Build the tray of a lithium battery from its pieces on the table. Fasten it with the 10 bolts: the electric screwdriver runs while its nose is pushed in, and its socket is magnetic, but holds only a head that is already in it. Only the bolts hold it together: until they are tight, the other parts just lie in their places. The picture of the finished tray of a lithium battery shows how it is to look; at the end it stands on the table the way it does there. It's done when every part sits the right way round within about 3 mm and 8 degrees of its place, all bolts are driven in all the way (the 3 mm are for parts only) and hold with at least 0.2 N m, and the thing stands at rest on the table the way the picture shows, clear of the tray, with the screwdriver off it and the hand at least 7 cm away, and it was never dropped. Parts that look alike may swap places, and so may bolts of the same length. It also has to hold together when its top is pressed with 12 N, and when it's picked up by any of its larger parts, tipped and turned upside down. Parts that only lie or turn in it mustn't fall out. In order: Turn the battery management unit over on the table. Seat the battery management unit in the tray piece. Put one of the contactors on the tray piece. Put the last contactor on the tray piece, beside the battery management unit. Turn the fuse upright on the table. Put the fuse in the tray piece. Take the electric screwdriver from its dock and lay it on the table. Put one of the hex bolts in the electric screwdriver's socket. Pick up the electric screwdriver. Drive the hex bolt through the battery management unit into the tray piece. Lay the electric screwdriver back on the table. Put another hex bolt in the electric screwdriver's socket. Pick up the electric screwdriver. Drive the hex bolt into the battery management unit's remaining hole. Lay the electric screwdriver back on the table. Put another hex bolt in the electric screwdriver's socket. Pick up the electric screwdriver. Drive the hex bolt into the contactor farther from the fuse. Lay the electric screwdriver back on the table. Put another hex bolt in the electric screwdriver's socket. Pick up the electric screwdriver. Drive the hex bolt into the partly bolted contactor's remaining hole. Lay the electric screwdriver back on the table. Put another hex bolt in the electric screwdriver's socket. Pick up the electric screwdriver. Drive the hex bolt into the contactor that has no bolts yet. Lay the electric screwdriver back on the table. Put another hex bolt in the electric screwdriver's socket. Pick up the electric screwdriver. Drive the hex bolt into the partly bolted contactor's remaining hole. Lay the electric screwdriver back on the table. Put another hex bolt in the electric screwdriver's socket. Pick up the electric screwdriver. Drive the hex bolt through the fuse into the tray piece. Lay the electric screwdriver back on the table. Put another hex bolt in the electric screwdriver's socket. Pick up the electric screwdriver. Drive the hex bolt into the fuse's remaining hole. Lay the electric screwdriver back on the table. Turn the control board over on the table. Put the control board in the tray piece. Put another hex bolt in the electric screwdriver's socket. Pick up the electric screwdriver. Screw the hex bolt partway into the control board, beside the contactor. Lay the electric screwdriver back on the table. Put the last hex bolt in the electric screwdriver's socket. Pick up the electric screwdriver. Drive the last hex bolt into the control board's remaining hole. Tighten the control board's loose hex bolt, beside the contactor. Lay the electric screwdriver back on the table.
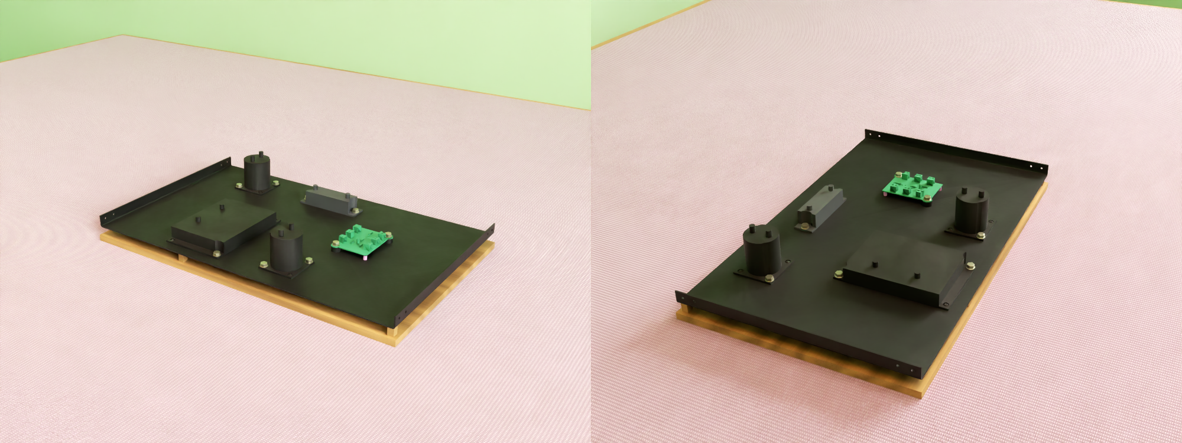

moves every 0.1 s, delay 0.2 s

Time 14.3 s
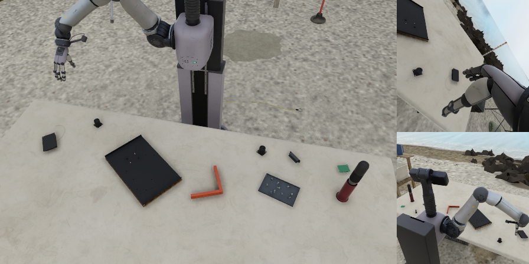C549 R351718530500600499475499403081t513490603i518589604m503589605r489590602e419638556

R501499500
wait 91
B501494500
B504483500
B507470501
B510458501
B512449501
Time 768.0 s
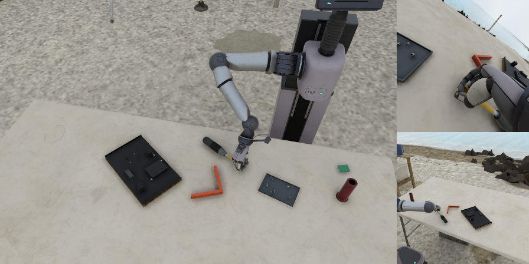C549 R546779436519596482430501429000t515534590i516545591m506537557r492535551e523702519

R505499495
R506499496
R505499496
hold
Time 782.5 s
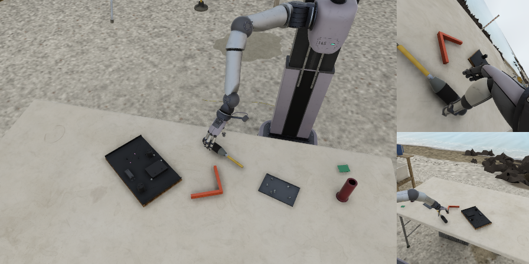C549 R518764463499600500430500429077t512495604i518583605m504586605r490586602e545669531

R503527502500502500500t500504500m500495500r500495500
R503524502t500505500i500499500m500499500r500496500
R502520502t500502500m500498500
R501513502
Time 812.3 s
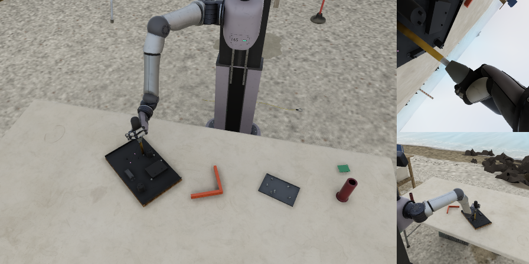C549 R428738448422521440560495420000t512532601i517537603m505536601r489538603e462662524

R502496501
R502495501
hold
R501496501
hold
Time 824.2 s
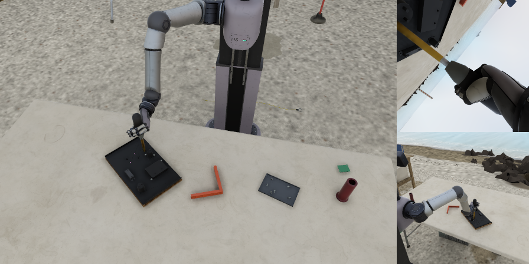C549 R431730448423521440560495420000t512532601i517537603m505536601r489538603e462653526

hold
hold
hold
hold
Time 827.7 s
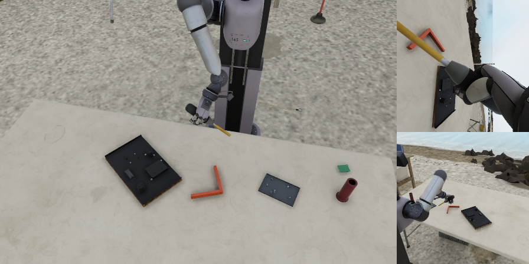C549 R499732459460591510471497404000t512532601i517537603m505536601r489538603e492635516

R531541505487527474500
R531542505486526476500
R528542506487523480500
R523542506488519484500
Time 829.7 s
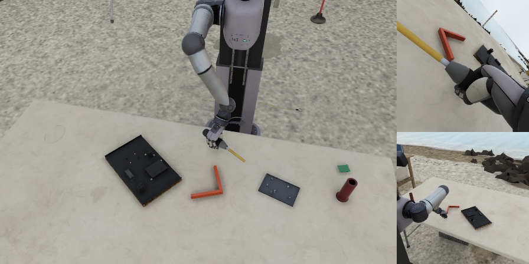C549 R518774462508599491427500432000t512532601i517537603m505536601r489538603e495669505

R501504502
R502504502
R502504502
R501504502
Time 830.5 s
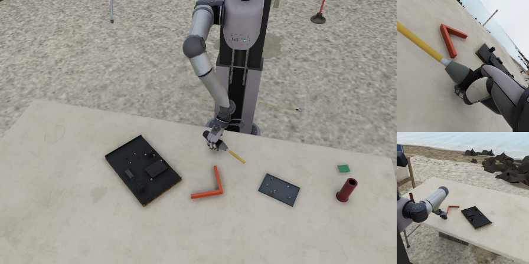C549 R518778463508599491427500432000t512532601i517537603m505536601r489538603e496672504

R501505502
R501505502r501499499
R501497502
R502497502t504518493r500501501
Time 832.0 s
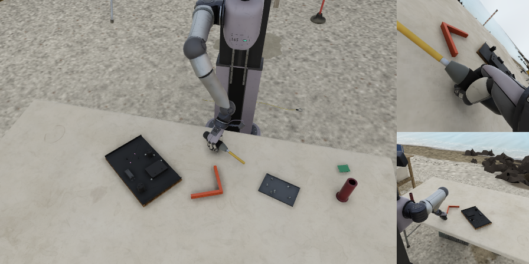C549 R519779463508599491427500432000t513531601i518540604m505536601r490538602e497674504

hold
hold
Rt500499500i500502500m500502501r500503501
Rr500504501
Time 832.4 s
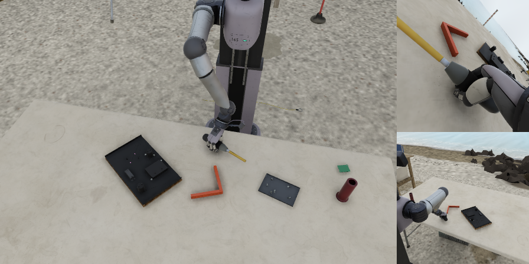C549 R519779463508599491427500432000t512528601i518541603m506539601r490541601e497674504

Rt500499500
hold
Rt500497501i500507500m501508501r499509501
Rt501494502i500512501m500510502r499516501
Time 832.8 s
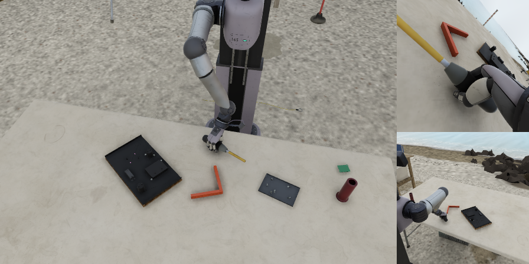C549 R519779463508599491427500432004t512526602i518544604m506541602r490543602e497674504

Rt501493503i499513501m500510503r499516500
Rt501494502i499510501m498507502r500512499
Rt501494501i499506500m498507501r500510499
Ri500501500m498508501r500501500
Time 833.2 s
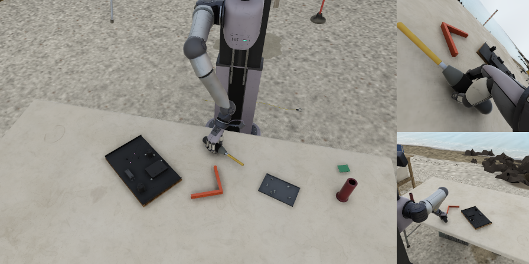C549 R519779463508599491427500432023t512518604i517556605m506551604r489557602e497673504

Rt501496500i501500500m498509501r500499501
Rt500502500i501501500m498505501r500499501
Rt500511499i500499500m500501500r500498501
Rt501521496i500493499m501496499
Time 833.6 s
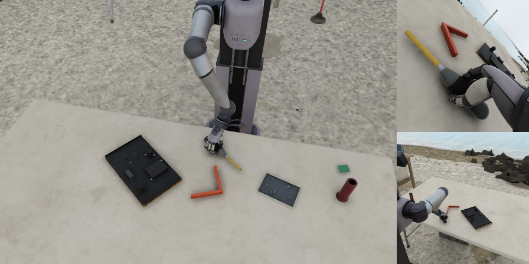C549 R519779463508599491427500432032t513513605i517559605m503557605r489561602e497673504

R500499501t502531490i499486496m501490497r500493500
Rt503530489i500483495m501488497
R501500500t501518495i500489497m500492498r500497500
Rt500503500i500498500m500499500r500501500
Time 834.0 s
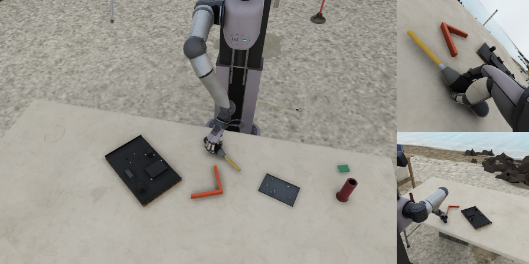C549 R518779463508599491427500432025t513521604i517560605m503558605r489558603e496673504

Rt499498500i500501500m500501500r500503500
Rt499497500i500502500m500503500r500504500
Rt500497500i500503500m500504500r500505500
hold
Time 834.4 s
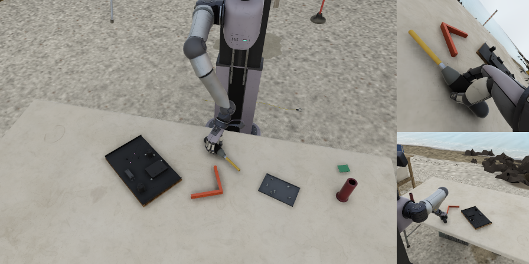C549 R519779463508599491427500432029t514518604i518561605m503559605r489558603e497673504

Rr500504500
Rr500503500
Rt500497500i500503500m500506501r500508500
Rt499496500m500507501
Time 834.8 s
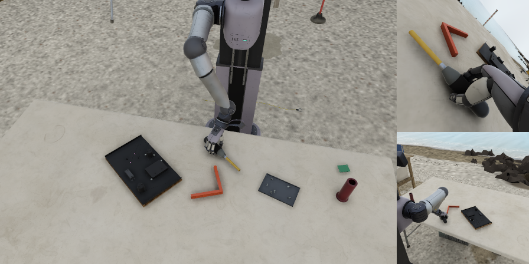C549 R519779463508599491427500432033t514516605i518563605m503561604r489563603e497673504

Ri500503500m500508501r501506499
Rm500507501r500501499
Rr500498500
hold
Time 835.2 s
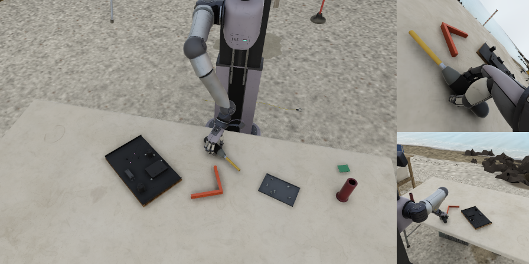C549 R519779463508599491427500432042t513513605i518566605m503567605r490569602e497673504

Rm500504501
Rr500499500
Rm500503501
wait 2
R500500500t500497500i500503500m500505501r500503500
R500496500500500501500t500495500i500505500m500508501r500505500
R500492500501500501500t500497500i500503500m500506501r500502500
R500484500502499502500t500493500i500507500m500508500r500506500
R500477500504498504500m500503499r500505500
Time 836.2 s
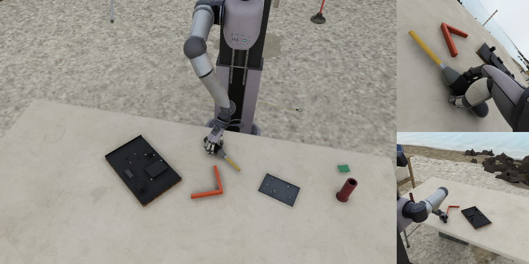C549 R518778463507599491427499432050t513509605i518570605m503573606r489571602e497672504

R501470499505497506500m500501499
R502466499507496507500
R502472499506497506500m500499500
hold
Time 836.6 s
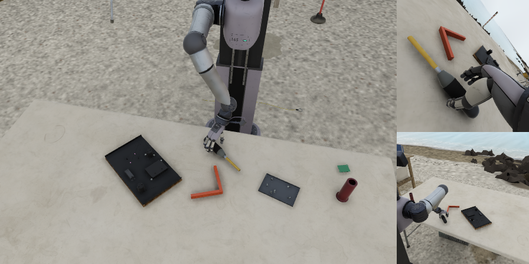C549 R518770463503600496429499430060t513504605i518575605m503577605r489575602e497664505

hold
hold
R501499500
hold
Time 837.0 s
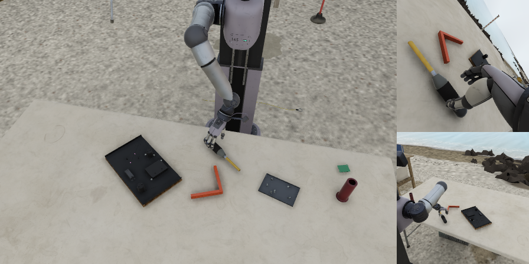C549 R518765463499600501430500428060t513503605i518576605m503576605r489576602e498661505

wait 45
R501487501
R501469502
R501464502
R500475502
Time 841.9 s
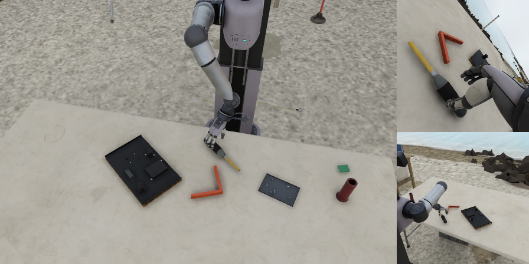C549 R518762463499600501430500428060t513503605i518576605m503576605r489576602e497658506

hold
hold
hold
hold
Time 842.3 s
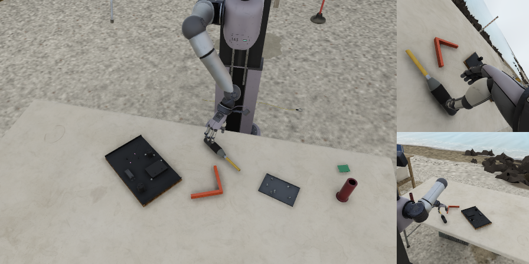C549 R518755463499600500430499428060t513503605i518576605m503576605r489576602e496653507

hold
hold
B501505500
B504513500
B506521499
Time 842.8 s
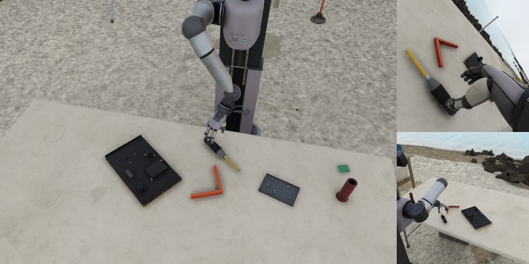C549 R518755463499600501430500428060t513503605i518576605m503576605r489576602e496653507

B508529499
B510537499
B512544499
B514550499
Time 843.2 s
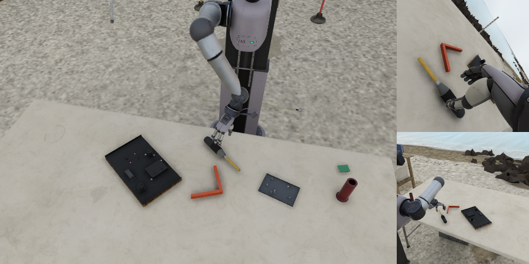C549 R530755457499600501430500429060t513503605i518576605m503576605r489576602e508653501

B516555499
B517559499
B517563498
B518565498
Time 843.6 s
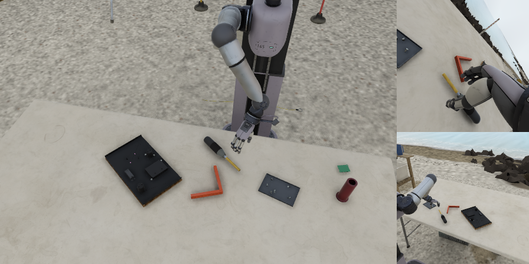C549 R551755445499600501430500429060t513503605i518576605m503576605r489576602e529653490

B519567498
B519567499
B518566499
B517563498
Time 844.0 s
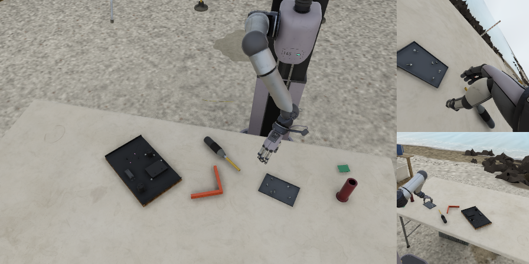C549 R578755431499600501429500429060t513503605i518576605m503576605r489576602e556653476

B517560498
R500499501 B516557499
B514552499
B513546499
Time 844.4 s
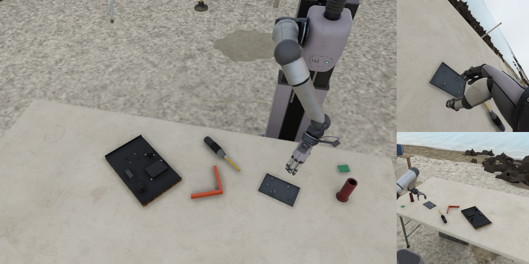C549 R602755418499600501429500430060t513503605i518576605m503576605r489576602e580653463

B511539499
B509532499
B507524499
B505516500
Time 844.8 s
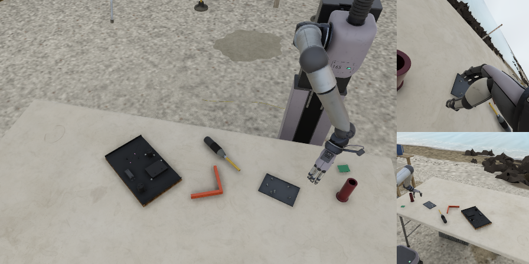C549 R618755409499600501429500430060t513503605i518576605m503576605r489576602e596653454

B502508500
hold
hold
hold
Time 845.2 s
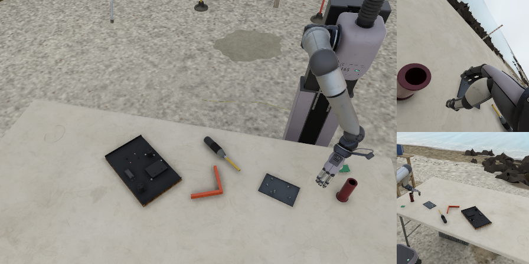C549 R622755407499600501429500430060t513503605i518576605m503576605r489576602e600653452

hold
hold
hold
hold
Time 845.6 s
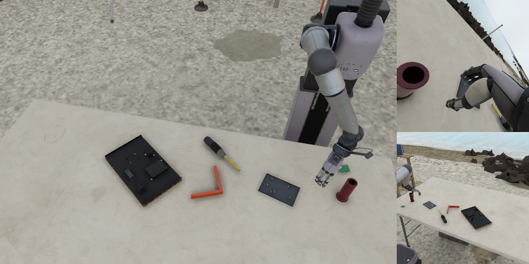C549 R622755407499600501429500430060t513503605i518576605m503576605r489576602e600653452

hold
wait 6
Rt500498500i499502500m500495499r500499500
Rt500494500i498506500m500479492r500486497
Rt500490499i496511499m501466477r501466483
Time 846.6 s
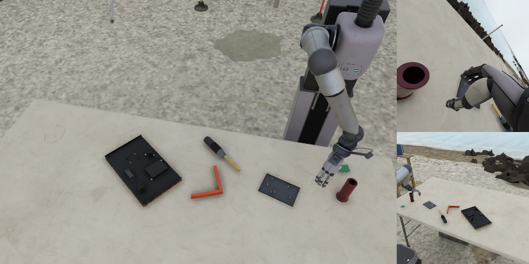C549 R621755407499600501429500430060t513503605i518576605m503576605r489576602e600653452

Rt500489499i496511499m502468464r502461463
Rt500491499m502481470r502474459
Rr502490473
Rm500498494
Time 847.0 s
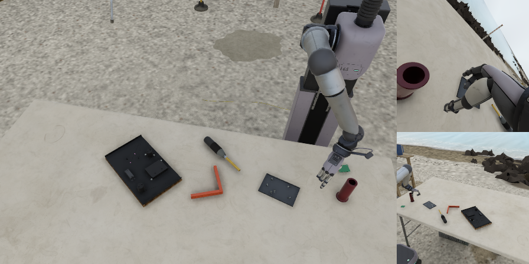C549 R621755407499600501429500430059t512492604i514588604m505540576r491537577e600653452

Rm500499495r500500495
Rm500500496
Rt500502501i500499501
R488500501500508500500t500509500i499492499
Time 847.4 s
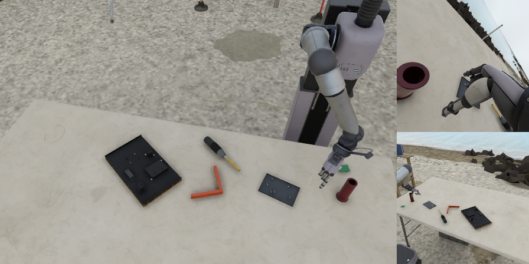C549 R621755407499600501429500430060t513489603i513587605m505536564r492533557e600653452

R469500501500521500500t500514495i499488493
R451502502500531500500t500512494i500487488
R443503502500537500500i501490488
R440504502500538500500i501490493
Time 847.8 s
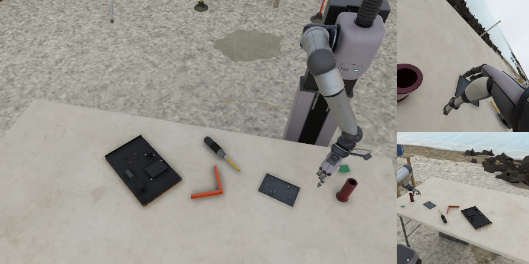C549 R616755407499600501420500441044t511500602i512576601m505536563r491534556e597654452

R440502501500539501500i501490497
R440502502500538501500t499495490i501491499
R441502502500538501500t499500488i501488500
R445507502500535500500t500509491i501489500
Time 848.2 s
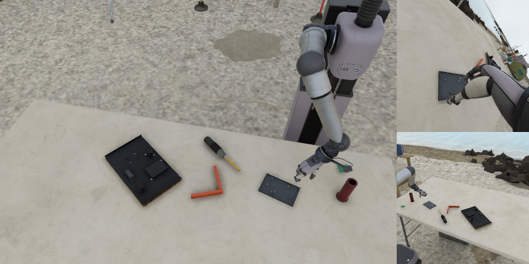C549 R596756408499600501402500482030t513507602i514563592m505536563r491534556e589658454

R452513501500531500500t501510494i501495500
R464524502500524500500t501509497i501496500
R476534502500517501500t501509499
R487531502500510501500t501510500
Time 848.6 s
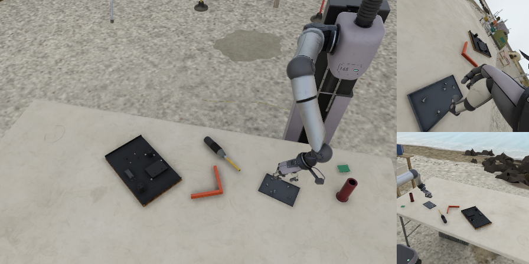C549 R577759408500600502403500523018t513514591i515553592m505536563r491534556e585666455

R495519502t501511500
Rt500501499i500496498m500500499
Rt501506496i502490494m500500498r500500498
Rt501512492i503484489m500500497
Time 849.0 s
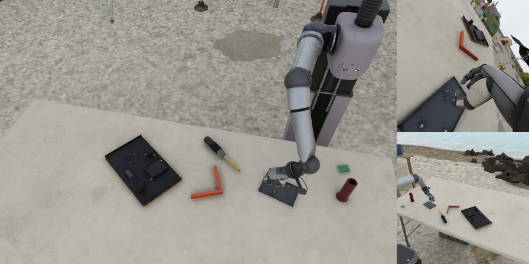C549 R573769408500600502406499535006t515526591i515551592m505536563r491534556e586675454

R501499500t502518491i503484489m500500497r500500497
R501499500t501512494i501492496m500500497
Rt499497504i498510506m500500502r500500502
hold
